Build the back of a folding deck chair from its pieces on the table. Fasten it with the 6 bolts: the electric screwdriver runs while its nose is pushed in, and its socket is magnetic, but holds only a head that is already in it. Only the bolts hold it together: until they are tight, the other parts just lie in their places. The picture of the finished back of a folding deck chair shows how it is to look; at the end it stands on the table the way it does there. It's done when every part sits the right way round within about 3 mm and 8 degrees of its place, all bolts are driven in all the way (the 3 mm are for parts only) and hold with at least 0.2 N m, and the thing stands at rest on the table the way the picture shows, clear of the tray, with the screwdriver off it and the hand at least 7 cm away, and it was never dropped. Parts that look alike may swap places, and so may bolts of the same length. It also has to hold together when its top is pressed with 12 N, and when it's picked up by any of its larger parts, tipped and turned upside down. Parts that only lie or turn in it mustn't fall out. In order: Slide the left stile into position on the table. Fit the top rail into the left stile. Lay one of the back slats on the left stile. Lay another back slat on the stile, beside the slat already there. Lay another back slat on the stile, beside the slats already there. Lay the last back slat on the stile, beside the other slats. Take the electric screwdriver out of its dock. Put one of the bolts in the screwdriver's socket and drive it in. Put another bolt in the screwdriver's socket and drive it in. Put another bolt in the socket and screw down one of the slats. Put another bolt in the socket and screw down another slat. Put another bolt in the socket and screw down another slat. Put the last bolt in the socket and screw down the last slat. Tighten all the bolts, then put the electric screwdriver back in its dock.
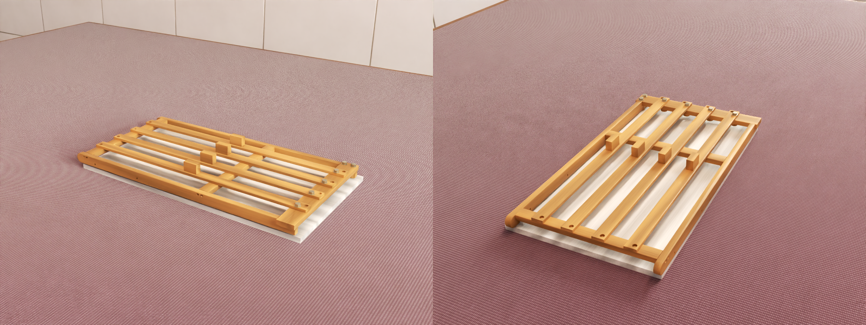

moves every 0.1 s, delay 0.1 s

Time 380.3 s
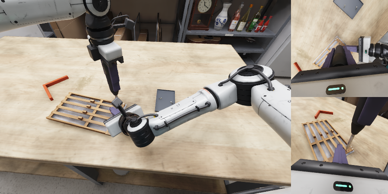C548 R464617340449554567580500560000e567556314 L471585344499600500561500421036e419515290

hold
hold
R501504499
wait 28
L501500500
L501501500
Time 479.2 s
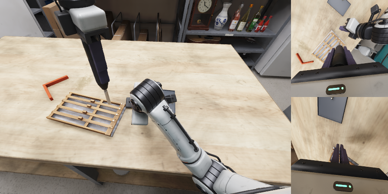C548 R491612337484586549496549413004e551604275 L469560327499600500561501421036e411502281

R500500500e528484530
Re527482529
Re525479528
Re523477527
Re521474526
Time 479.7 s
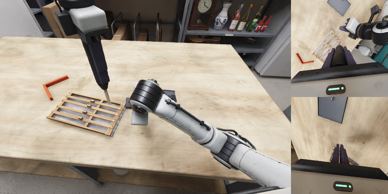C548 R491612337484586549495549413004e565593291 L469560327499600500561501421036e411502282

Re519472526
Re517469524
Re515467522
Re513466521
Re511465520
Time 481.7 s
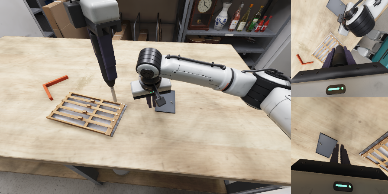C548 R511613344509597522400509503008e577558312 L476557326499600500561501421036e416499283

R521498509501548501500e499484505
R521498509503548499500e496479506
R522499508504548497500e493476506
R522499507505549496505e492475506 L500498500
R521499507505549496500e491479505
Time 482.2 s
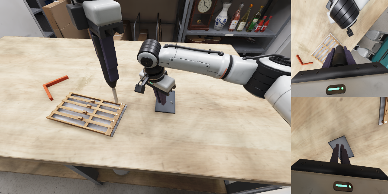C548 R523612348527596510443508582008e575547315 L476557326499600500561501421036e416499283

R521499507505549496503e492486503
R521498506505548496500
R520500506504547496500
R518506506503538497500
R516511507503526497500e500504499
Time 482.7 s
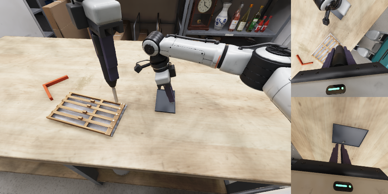C548 R534613351534593489525502597011e571545315 L477557326499600500561501421036e417499283

R513512506502513498500
R508511505501504500500
R504507502
hold
R500500500
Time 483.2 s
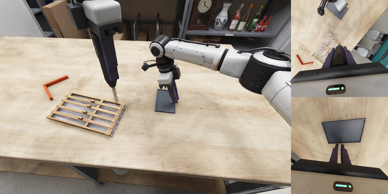C548 R538617353534593486537500593011e572547315 L476557326499600500561501421036e416499283

hold
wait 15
R500501500
R499503500
R498506500
R498508500
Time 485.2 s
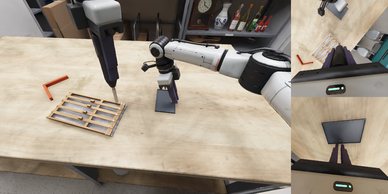C548 R538619353534593487537500593011e572547315 L477557326499600500561501421036e416499283

R498508501
R499507501
R499506500
R500506499
R500505500
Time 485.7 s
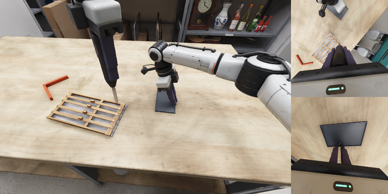C548 R537622354534593487537500593011e570549315 L477557326499600500561501421036e416499283

R500503500
R500503500
R500503500500500500497
hold
R500503500500500500497
R501503499500500500497
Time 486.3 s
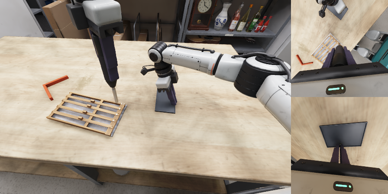C548 R537623354535593487537499593006e570550315 L477557326499600500561501421036e416499283

R501503499
hold
R501503499499500500504
R501503499499500500504
hold
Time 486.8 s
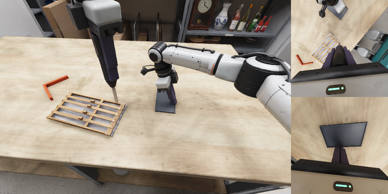C548 R537623354534593487537500593002e570550315 L477557326499600500561501421036e417499283

hold
hold
hold
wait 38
R501503499500500500509
R501500499
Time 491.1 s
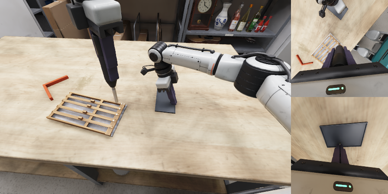C548 R537623354534593487537499593002e570550315 L477557326499600500561501421036e417499283

R501495499
R500486500500499500500
R499477500500496500500
R497478499499486501509
R495485497497473502500e508488500
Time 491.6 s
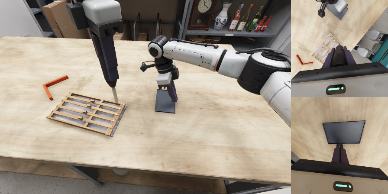C548 R537615353535593490527500596003e572546315 L477557326499600500561501421036e416499283

R493492496496461503500
R490496495496453504500
R489499494496450504500
R488499494495450504500e519493497
R487499493495450504500 Le500501499
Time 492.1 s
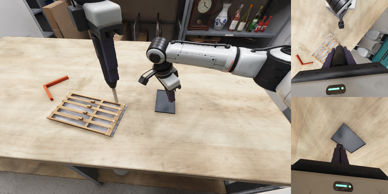C548 R531612351528595512444506583003e581542314 L476557326499600500561501421036e416499283

R486498493495449504500
R486497493497449502500
R487499492498450500500
R487498492501450497500
R488497492503450493500e509493497
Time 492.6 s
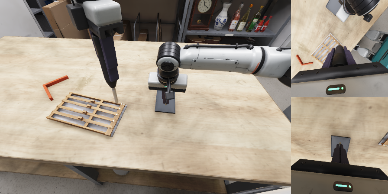C548 R524612347508596525400508501003e591540311 L476558326499600500561501421036e416500283

R489497493507451490500
R489496494510452488500
R488496493511452488500e505491498
R487496493511452488500
R487497493512452487500
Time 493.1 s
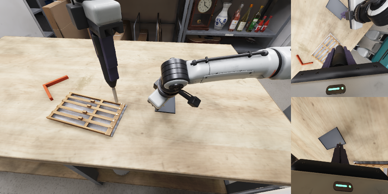C548 R517610343496589544442534426003e594535309 L477557326499600500561501421036e416499283

R487497493513452487500e511491494
R487497492513453486500 Le500499499
R487496492514455484500
R487495492517457481500
R489498492520459478500
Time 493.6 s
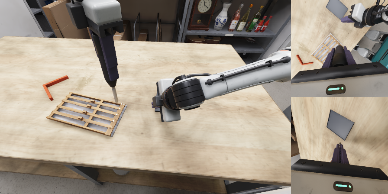C548 R510608340478581554520558421003e597530308 L476557326499600500561501421036e416499283

R489496493523462476500
R489495493526464475500
R488494493527464475500
R487494493527464475500e487500505
R487495492527464475500e502517501
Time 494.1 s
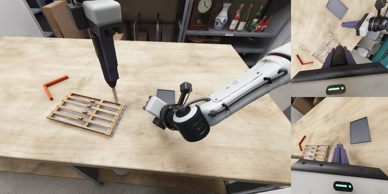C548 R503605335466562570587549499003e588525311 L477557326499600500561501421036e417499283

R487495491527465475500e514528497
R487495493524468478500e518525495 Le499498500
R486496498521473481500e514514495
R485498504514481487500 Le498495501
R486500512507491494500e495497502
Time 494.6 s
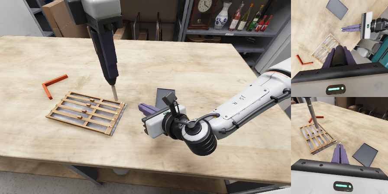C548 R495602333449549570582503558003e592532310 L476556326499600500561501421036e417498282

R488499513502497498500 Le498496501
R492501509500499499500
R496499505
hold
hold
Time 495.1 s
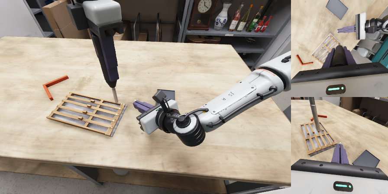C548 R492603337448549569580500560003e589532311 L476557326499600500561501421036e416499283

R500499500
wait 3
L501499501
L506500504
L513501509
L523503517
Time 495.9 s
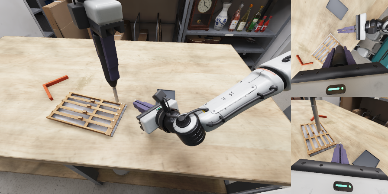C548 R492603338448549570580500560003e589532311 L478558328499600500561500421036e420500284

L530506523
L530508523e537506512
Re503504499 L524508519
L514508510
L505507503
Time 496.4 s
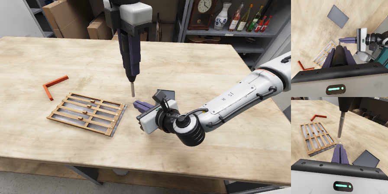C548 R491604338448549569580500560003e590534311 L492562338499600500561500421036e436504290

L500503500
hold
hold
hold
hold
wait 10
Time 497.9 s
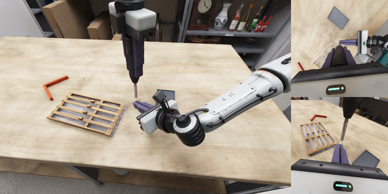C548 R492604338448549569580500560003e590534311 L492564338499600500561501421036e436505290

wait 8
L500500500
L499502500
L498505500
L498508500
L498508500
R500499500 L499506500
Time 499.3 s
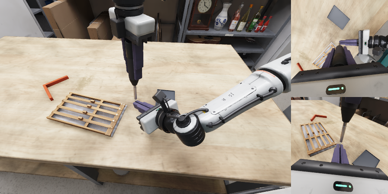C548 R492604338448549569580500560003e590534311 L492568338499600500561501421036e434506291

L499504500
L500503499
L500503499
L500503499
R499498501505500504509 L500503500
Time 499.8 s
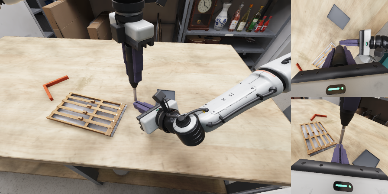C548 R492604337448550569580500560003e590534311 L492570338499600500561501421036e434507291

R499498501511500508500 L500503500
R499499501513499510500e511539493 L500503500
R499498501513500510500 L500502500e499499499
R499497502513500510500e508537490 L500502499
R498497501514500510500e508538488 L500502499
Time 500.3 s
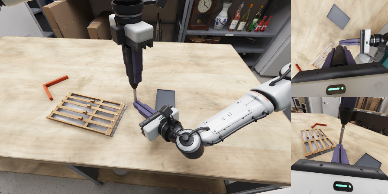C548 R491604338442526577580500560003e594551308 L491571338500600500561501421036e433507291

R499497502514500510500 L501503499
R499496501514500511500 L500503498
R499497500510499508500 L499504498
L499504498
L499504499499500500500
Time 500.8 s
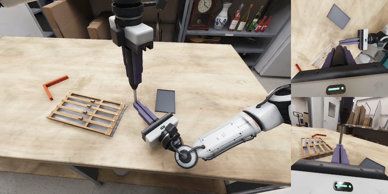C548 R491604339439504579579500561003e594562304 L491571338500600501561501421036e433507291

hold
L500500499
L500496500
L500496500
hold
